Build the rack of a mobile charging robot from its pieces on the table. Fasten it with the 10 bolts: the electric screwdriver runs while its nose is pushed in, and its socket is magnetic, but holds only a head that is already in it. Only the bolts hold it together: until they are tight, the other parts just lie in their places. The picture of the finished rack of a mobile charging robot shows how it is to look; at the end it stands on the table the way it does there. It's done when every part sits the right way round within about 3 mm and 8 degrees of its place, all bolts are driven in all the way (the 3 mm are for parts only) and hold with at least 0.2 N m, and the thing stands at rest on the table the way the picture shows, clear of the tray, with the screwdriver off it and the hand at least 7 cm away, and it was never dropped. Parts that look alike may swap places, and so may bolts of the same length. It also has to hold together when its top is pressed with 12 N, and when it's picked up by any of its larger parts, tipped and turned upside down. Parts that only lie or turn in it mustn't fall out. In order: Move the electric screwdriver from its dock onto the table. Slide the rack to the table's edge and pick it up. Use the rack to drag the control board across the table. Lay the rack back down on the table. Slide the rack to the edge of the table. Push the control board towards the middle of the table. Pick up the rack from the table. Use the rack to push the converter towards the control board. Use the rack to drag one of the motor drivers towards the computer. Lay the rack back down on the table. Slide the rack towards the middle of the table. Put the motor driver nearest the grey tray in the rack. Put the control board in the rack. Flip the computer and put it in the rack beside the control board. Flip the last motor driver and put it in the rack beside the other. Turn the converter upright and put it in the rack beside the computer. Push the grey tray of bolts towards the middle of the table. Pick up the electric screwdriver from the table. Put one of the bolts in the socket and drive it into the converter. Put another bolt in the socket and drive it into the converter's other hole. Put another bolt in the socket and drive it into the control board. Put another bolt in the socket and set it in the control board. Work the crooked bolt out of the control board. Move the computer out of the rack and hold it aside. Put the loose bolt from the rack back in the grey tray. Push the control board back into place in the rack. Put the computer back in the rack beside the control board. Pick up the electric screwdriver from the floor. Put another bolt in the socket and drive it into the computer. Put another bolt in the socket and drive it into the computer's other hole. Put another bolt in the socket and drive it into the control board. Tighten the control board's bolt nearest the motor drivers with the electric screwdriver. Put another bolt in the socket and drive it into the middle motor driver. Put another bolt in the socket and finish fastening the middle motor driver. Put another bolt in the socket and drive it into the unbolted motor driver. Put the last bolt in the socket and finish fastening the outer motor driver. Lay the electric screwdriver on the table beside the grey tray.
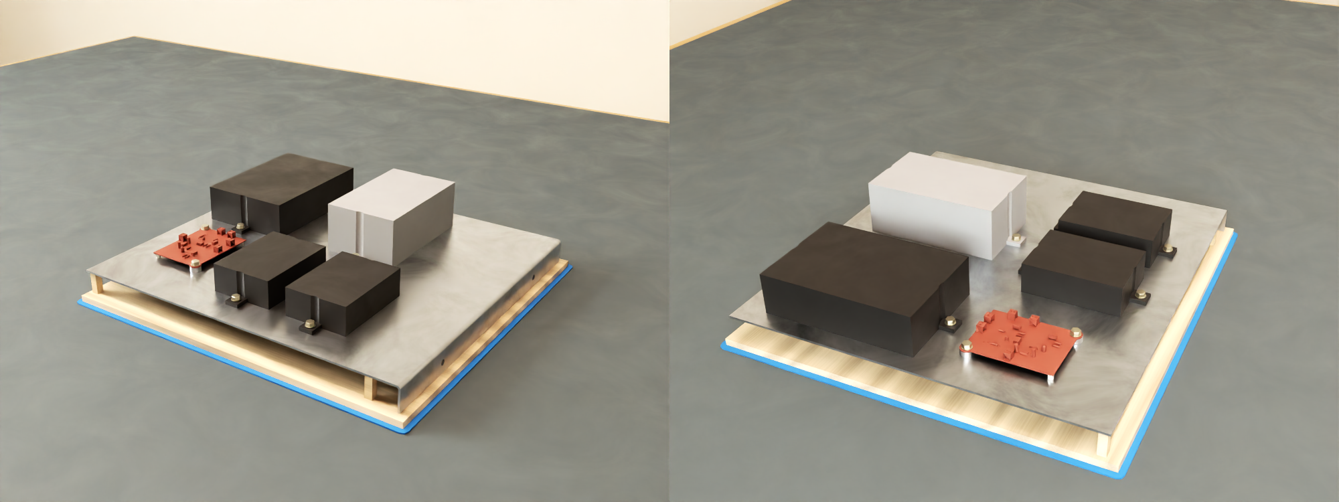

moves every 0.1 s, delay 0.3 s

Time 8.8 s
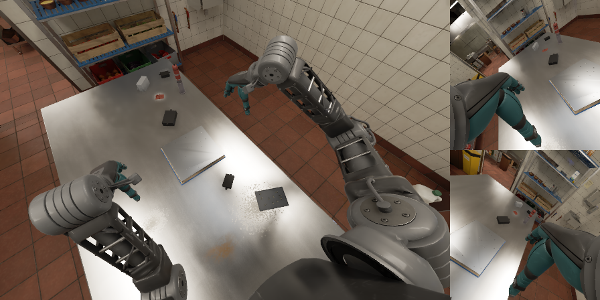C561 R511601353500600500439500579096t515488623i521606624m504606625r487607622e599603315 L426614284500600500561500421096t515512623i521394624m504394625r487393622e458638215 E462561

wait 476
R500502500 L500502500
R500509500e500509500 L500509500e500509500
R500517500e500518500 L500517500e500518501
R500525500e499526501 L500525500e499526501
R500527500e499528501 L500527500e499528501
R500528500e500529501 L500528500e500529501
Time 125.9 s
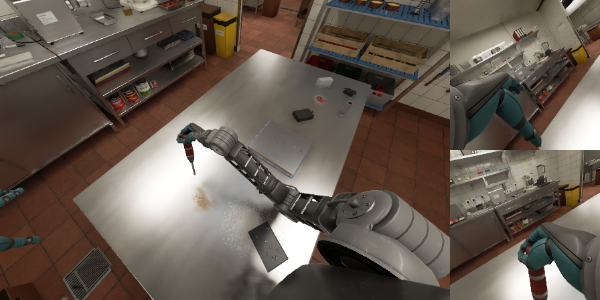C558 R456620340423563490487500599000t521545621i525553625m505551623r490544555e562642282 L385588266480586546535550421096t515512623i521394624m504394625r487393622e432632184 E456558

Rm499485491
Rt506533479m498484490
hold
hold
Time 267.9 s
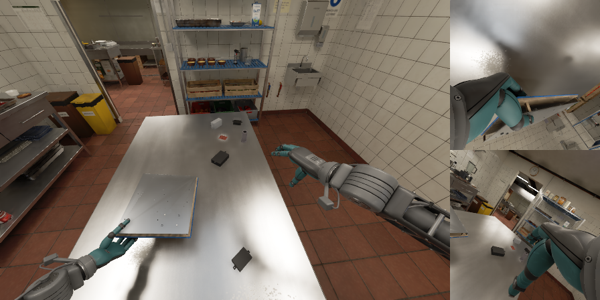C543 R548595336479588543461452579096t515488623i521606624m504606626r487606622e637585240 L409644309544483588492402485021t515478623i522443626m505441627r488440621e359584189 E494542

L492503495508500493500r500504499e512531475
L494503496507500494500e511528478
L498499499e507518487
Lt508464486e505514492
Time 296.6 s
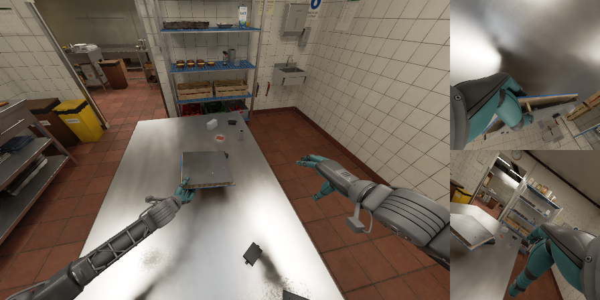C542 R566598323487588546476452585096t515488623i521606624m504606626r487606622e636587212 L456650361530491595495400492021t516477623i522442626m505440627r488439621e384623245 E504542

L518478519499498500500e523496523
L518479518499497500500m500518492
L519480518499496501500
L520481518499496501500
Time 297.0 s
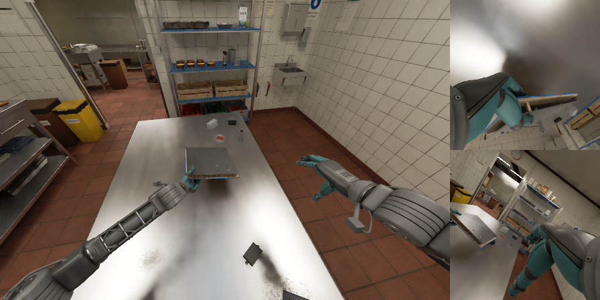C542 R566598323487588546476452585096t515488623i521606624m504606626r487606622e636587212 L462642369528501596500400501021t515477623i522442626m505440627r488439621e391619256 E504542

L521482519499496500500
L518483517499497500500
L515484515498497501500
L512483514497497501500t507464485
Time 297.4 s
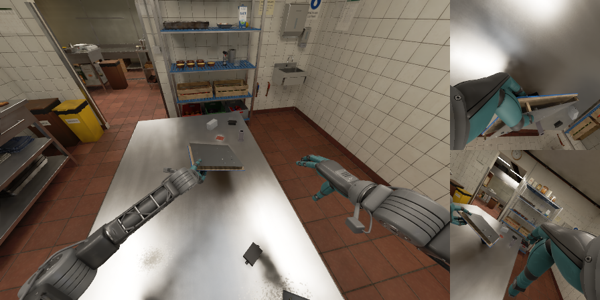C542 R566598323487588546476452585096t515488623i521606624m504606626r487606622e636587212 L470636375523510597504400509021t515477623i522442626m505440627r488439621e402616265 E504542

L512481514497498501500
L511480514498498501500
L511481513498499501500
L507487509500499500500
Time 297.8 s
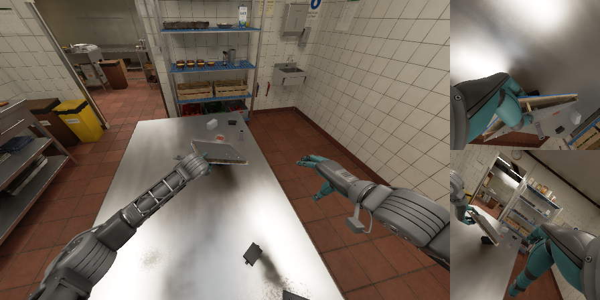C542 R566598323487588546476452585096t515488623i521606624m504606626r487606622e636587212 L476631381518520596508402519021t516477623i522442626m505440627r488439621e413610273 E504542

L503492505502499499500
hold
hold
hold
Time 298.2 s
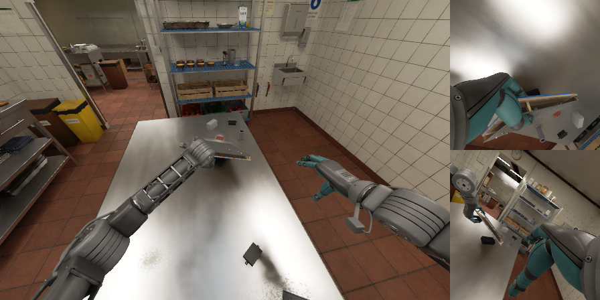C542 R566598323487588546476452585096t515488623i521606624m504606626r487606622e636587212 L479625385516527595511404525021t516477623i522442626m505440627r488439621e422604278 E504542

hold
hold
hold
hold
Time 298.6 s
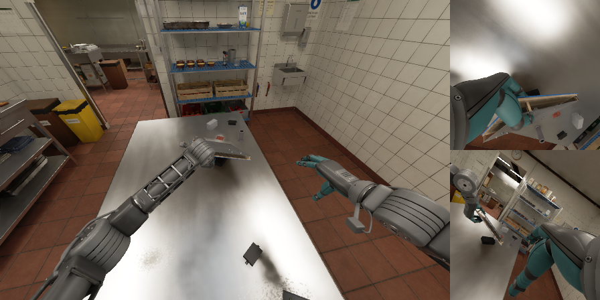C542 R566598323487588546476452585096t515488623i521606624m504606626r487606622e636587212 L479625385515527595511404526021t516477623i522442626m505440627r488439621e423603278 E504542

hold
hold
hold
hold
hold
hold
hold
hold
Lt506464485
hold
hold
Lr501507498
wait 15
L500498502
L500503502
L500509501
L500513501
L500513501
L500512502504499499500
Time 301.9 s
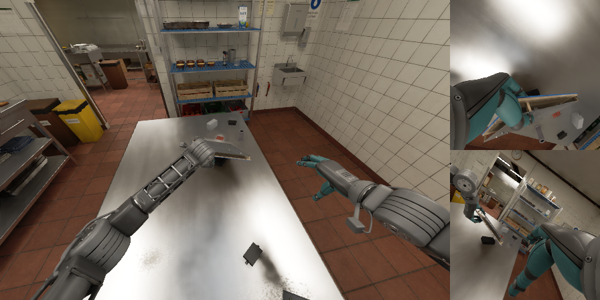C542 R566598323487588546476452585096t515488623i521606624m504606626r487606622e636587212 L479626385515527595511404526021t516477623i522442626m505440627r488439622e423603278 E504542

L500512501
L500511501503500499500
L500509501502500499500
L500503502501500499500
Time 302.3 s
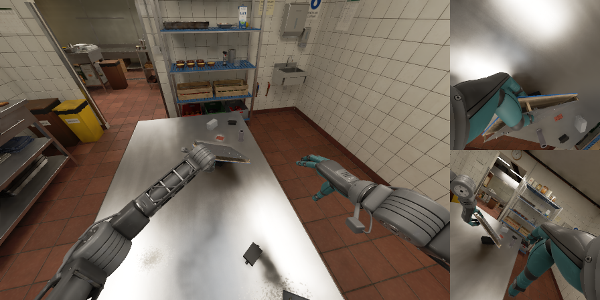C542 R566598323487588546476452585096t515488623i521606624m504606626r487606622e636587212 L479633385515527595511404526021t516477623i522442626m505440627r488439622e423606277 E504542

L500500501499500500500
L499498501497500501500
L500498501496500501500t506463485
L500498501496500501500
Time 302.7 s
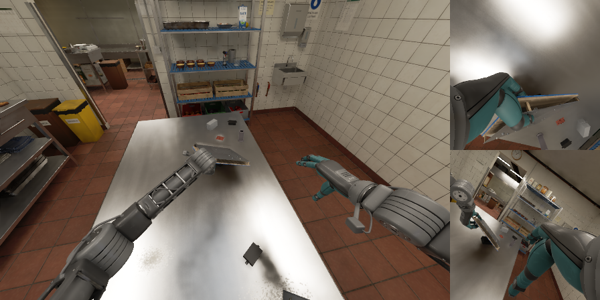C542 R566598323487588546476452585096t515488623i521606624m504606626r487606622e636587212 L479637385514529595512404527021t516477623i522442626m505440627r488440622e424607277 E504542

L500498500495500502500
L500498501495499502500
L500498501495500502500t505464485
L500498501495500502500m500517491
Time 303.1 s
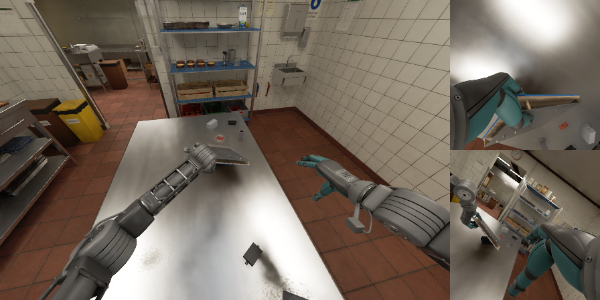C542 R566598323487588546476452585096t515488623i521606624m504606626r487607622e636587212 L479637385514535593514407533020t517477623i522442626m505441627r489441621e426605278 E504542

L499497500495500502500t504465485
Li498528486m501518491
L500498500i498529486
Lt503466486
